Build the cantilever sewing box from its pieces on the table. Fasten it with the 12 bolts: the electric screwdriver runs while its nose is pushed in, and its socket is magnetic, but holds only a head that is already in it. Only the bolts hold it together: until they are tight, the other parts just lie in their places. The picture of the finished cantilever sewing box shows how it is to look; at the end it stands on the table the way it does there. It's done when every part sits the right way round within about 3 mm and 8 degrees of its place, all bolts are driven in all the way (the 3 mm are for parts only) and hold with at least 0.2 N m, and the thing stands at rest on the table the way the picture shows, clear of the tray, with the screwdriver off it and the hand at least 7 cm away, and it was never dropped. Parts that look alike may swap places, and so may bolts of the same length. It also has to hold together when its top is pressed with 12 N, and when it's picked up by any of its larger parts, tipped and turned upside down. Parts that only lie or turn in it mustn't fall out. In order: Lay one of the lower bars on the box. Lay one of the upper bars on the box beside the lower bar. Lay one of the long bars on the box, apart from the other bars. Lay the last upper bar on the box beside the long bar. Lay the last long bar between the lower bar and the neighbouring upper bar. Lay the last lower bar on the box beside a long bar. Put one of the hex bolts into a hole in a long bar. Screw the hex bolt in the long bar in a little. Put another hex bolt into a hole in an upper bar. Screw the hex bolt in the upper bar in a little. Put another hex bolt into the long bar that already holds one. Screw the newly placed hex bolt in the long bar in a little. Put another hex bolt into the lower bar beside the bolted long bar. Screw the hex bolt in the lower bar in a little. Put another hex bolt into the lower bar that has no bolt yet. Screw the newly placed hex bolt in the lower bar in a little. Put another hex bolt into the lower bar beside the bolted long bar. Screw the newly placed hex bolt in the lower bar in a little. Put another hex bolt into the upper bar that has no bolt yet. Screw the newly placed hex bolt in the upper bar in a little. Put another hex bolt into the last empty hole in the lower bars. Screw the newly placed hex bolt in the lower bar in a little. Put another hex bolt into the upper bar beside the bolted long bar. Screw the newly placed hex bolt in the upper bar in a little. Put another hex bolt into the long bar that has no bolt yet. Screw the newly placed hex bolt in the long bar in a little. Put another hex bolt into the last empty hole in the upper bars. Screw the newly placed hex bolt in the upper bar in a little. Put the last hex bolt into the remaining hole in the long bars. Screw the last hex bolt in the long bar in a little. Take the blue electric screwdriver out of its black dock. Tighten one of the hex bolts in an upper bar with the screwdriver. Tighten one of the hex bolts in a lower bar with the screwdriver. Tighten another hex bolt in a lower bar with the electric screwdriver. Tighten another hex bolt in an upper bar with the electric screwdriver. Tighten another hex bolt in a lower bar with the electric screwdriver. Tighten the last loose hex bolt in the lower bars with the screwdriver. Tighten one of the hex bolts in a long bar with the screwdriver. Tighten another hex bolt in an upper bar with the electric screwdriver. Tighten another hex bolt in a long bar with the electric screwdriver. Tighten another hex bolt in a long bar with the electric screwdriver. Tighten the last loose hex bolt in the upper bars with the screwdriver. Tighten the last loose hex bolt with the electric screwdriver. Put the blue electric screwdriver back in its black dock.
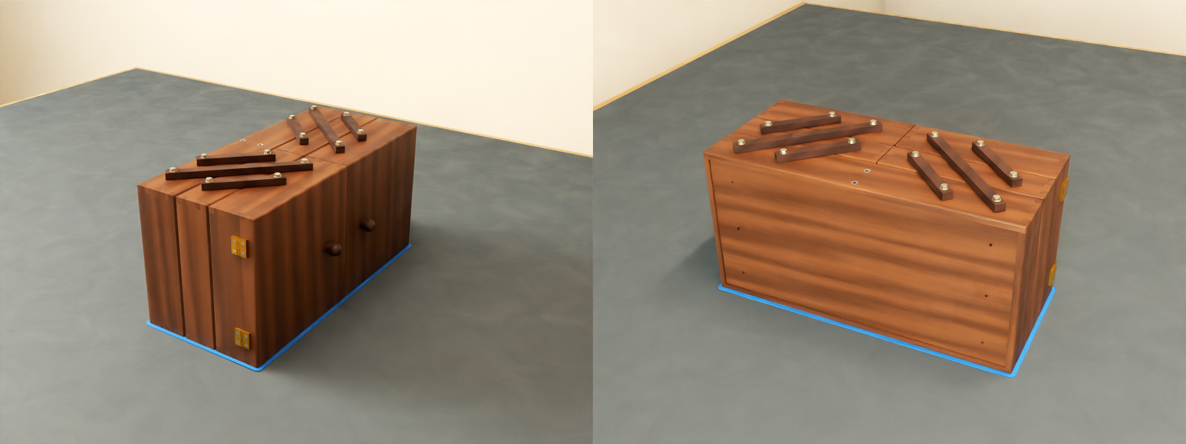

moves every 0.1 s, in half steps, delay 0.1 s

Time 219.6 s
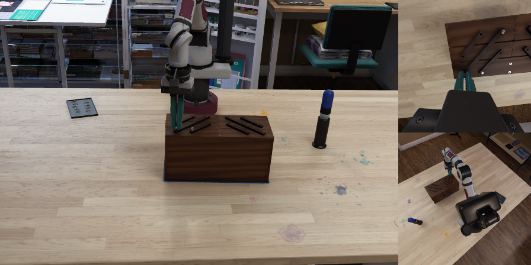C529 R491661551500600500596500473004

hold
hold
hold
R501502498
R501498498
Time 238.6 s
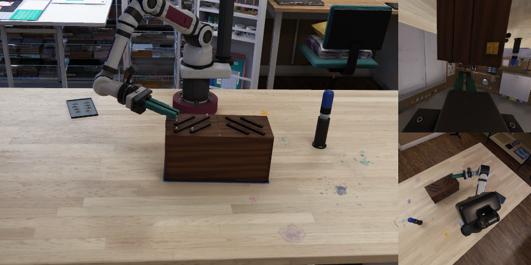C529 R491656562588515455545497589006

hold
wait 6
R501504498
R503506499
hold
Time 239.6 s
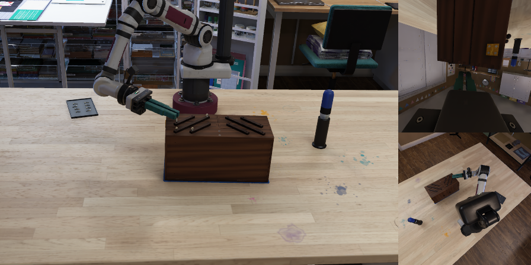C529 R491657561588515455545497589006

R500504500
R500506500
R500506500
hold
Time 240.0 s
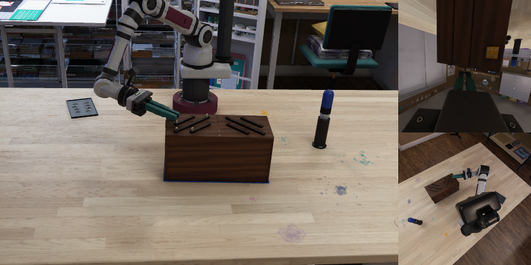C529 R491658561588515455545497589006

hold
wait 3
R499502502
R499508502
hold
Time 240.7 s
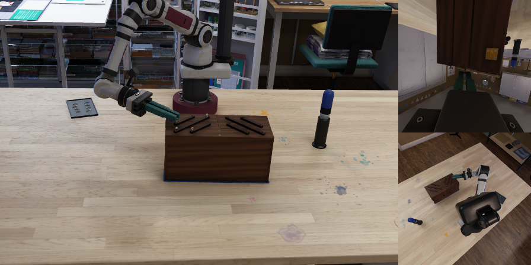C529 R491659562588515455545497589006

R500506500
hold
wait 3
R500504500
R500500500
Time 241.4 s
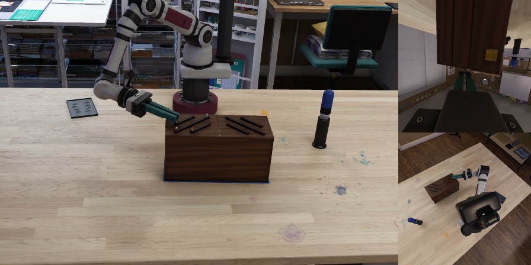C529 R491659562588514455545497589006

R499498497
hold
hold
R502500501
hold
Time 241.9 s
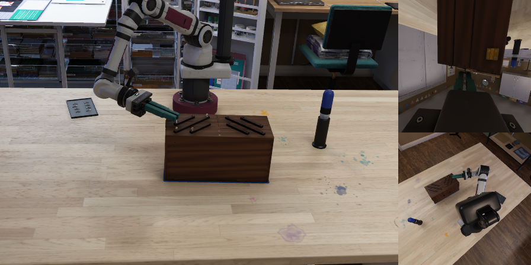C529 R491659561588515455545497589006

R499500502
hold
hold
hold
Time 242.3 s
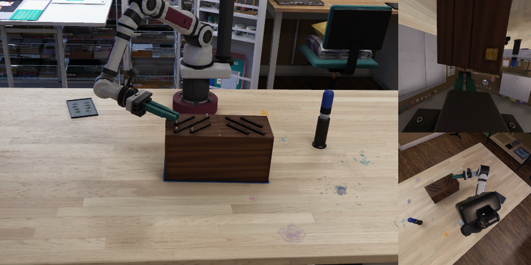C529 R491659562588515455545497589006

hold
R500502500
R501504498
R501504498
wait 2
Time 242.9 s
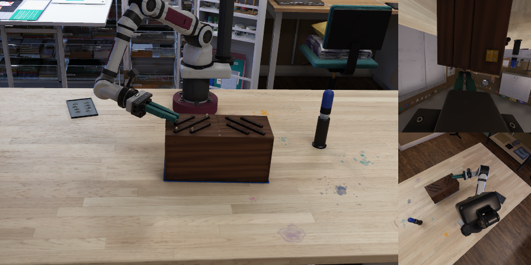C529 R491659561588515455545497589006

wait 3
R500504500
R500506500
R500506500
hold
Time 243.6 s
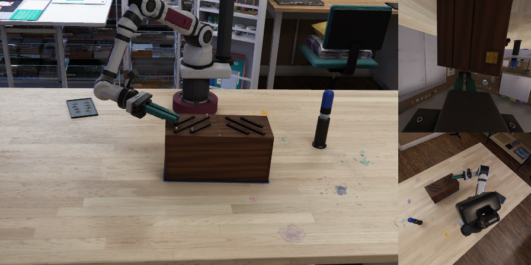C529 R491660561588514456545497589006

hold
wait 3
R501502503
hold
R499502502
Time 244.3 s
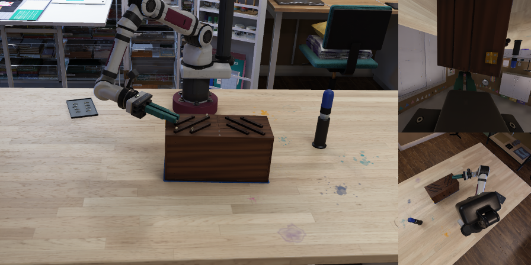C529 R491660561588514455546497589006

hold
R500502500
R501504498
hold
hold
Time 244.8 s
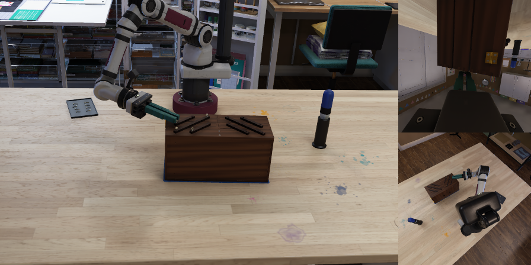C529 R491660561589514456545497589006

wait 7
R500504500500502500514
R500504500500502500507
hold
hold
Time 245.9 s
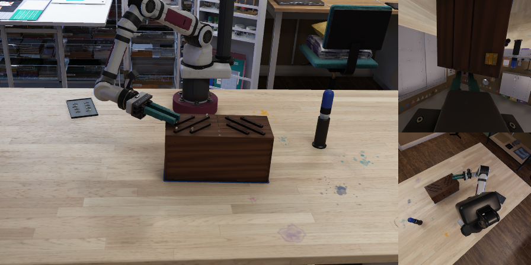C529 R491660561588514455546497589020

hold
hold
R500498500
R500496500
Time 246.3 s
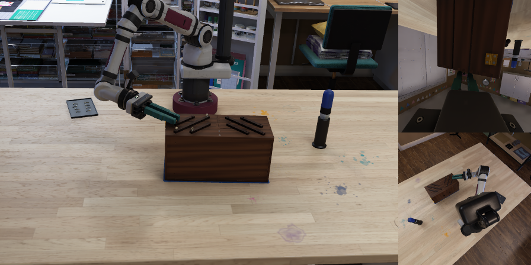C529 R491660561588514455546497589013

R502494501499498502500
R502492501498494506505
R501490503494488511503
R501490503489478519500
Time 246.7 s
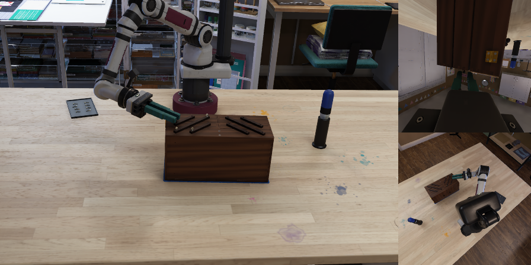C529 R491659562589516457543499590017

R503490503484470528500
R504494501481462536500
R501496503478458539500
R499498502476456538500
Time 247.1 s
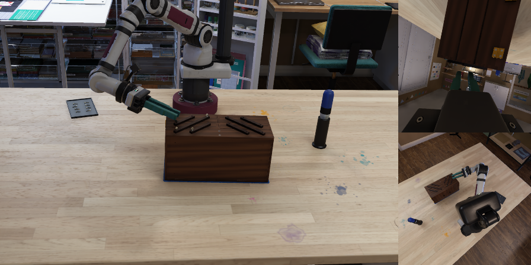C529 R492657562592532476519518597016

R499498502476456536500
R499500502476456536500
R500500500475456536500
R498500499475454536500
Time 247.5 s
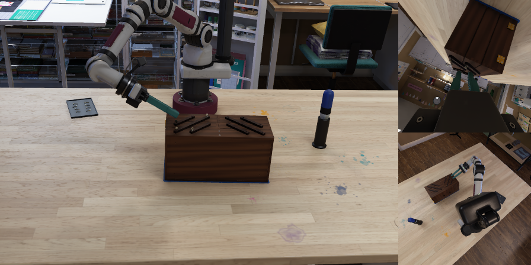C529 R492657563584554498480535591016

R500502500475454534500
R500502500473454533500
R500504500474452531500
R500504500474452531500
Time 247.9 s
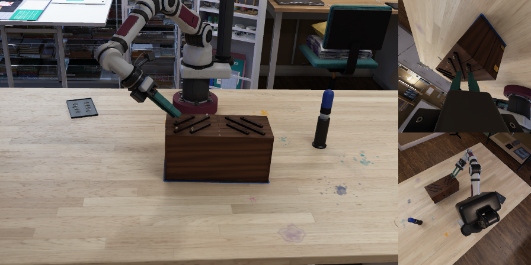C529 R491657563566574512442541570016

R500504500474452531500
R501504503474450531500
R499504502474450531500
R500506500477450530500
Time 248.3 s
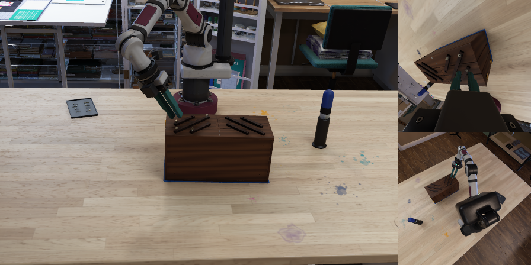C529 R491658563542589516413535535016

R500506500477450530500
R500506500477450530500
R498504499477450528500
R498504499480454525500
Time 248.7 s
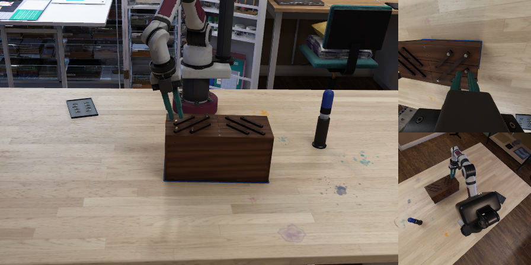C529 R491660563517598511402518495016

R501502498482462521500
R501502498486472516500
R503500499492482510500
R500500500496492505500
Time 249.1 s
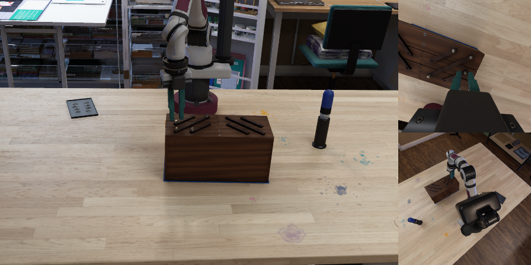C529 R491660563503600502405503470016

R500500500
hold
hold
hold
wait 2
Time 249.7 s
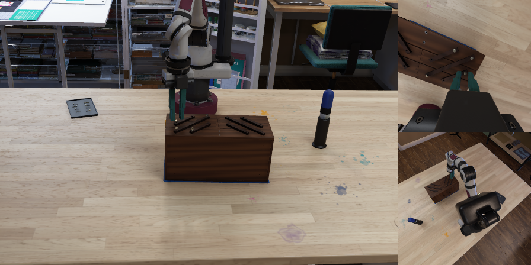C529 R491660563500600500406500467016

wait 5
R500504500
R500508500
hold
R498502499500500500484
hold
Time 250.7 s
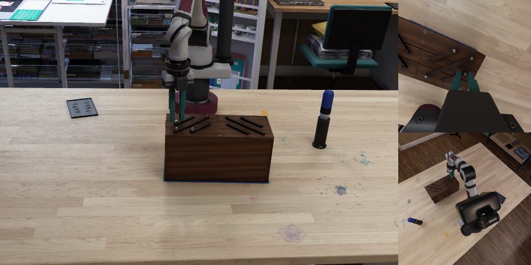C529 R491661563500600500406500467016

hold
hold
R502500501500490500507
R502500501500456500500
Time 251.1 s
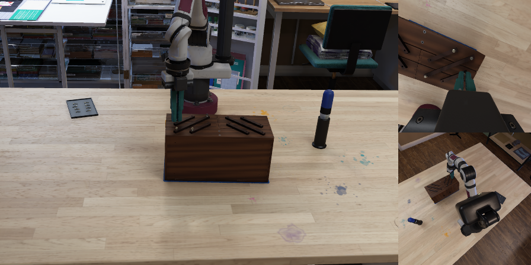C529 R491661562500600500406500466004

R499502502500424500500
R500502500499408502500
R500500500499406502500
R500498500500406500500
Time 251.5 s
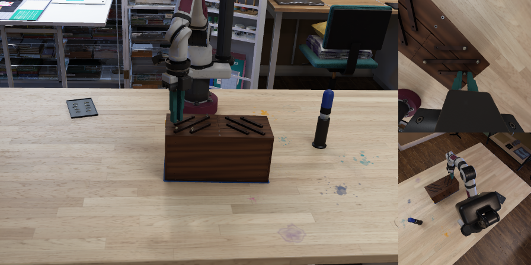C529 R491662563500600500438500422011

R500500500500414500500
R500500500498448499500
R500500500498482499488
R500500500500498500500
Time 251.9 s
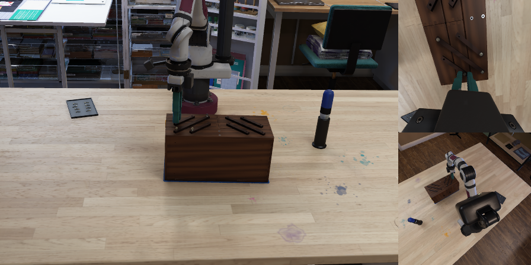C529 R491661563500600500482500402011

hold
hold
R500500500500492500508
R500500500500458500500
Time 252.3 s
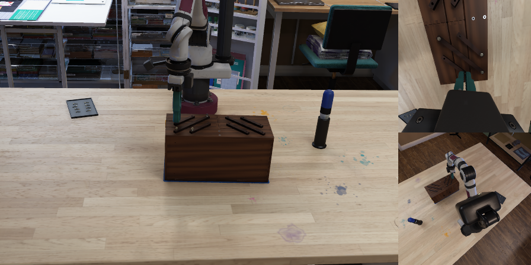C529 R491661562500600500483500401004

R500500500500424500500
R500500500500408500500
R500500500500406500500
R500500500500406500500
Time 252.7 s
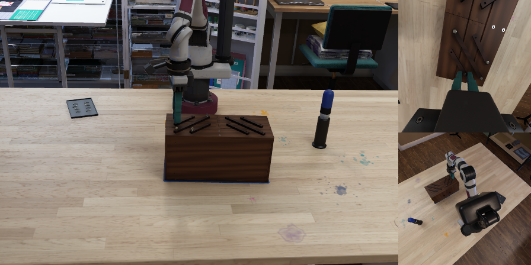C529 R491661562500600500536500407012

R500500500498414499500
R500498500498448499500
R500498500500482500488
R500500500
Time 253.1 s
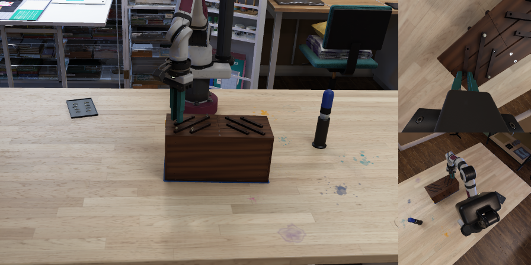C529 R491661562500600500576500435012

hold
hold
hold
hold
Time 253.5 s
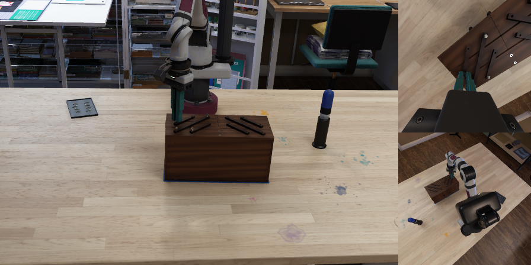C529 R491661562500600500576500435005

hold
R500502500
R500504500500510500500
R500504500500550500500
R500504500500592500500
R498504499500612500500
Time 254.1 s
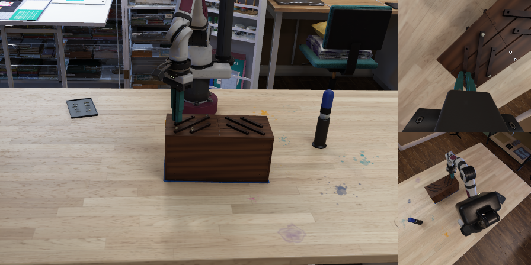C529 R491661562500600500558500419005

R498504499502614501500
R498504499502614501500
R498504499500614500500
R500504500500614500500
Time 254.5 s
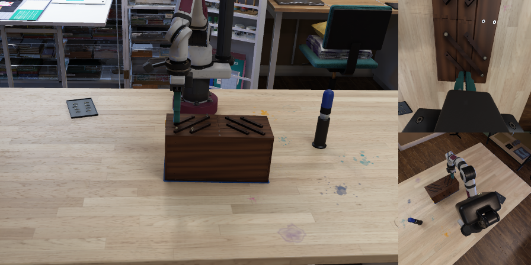C529 R491661562500600500490500401004

R500504500502614501500
R500504500502616501500
R498504499500614500500
R500504500500614500500
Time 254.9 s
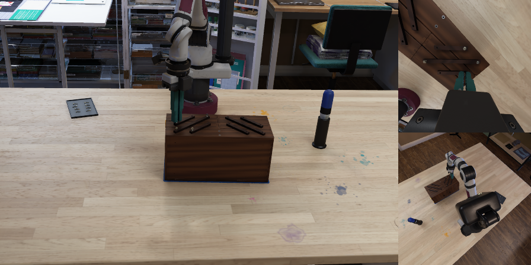C529 R491661563500600500414500450004

R500504500500616500500
R500504500500614500500
R500504500501614498500
R501504498501614498500
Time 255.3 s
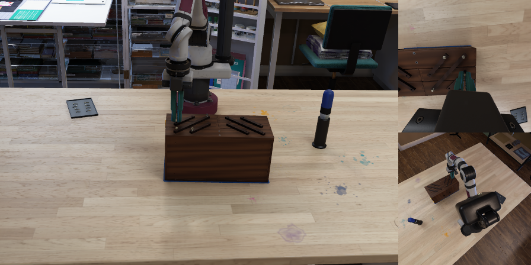C529 R491661562500600500405500530004

R501504498500614500500
R500504500500614500500
R500504500500616500500
R500504500500616500500
